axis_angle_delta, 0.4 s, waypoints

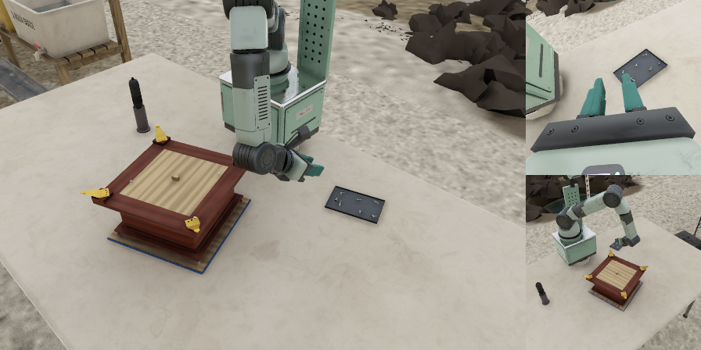R 161 289 912, -83 13 -55, 19 98 -7, 30. Camera 862 762 1583, -56 -52 -64, -68 73 0

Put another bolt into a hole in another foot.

position: -9.8 3.1 -8.8; rotation: 0.30 0.23 -0.92 15.9
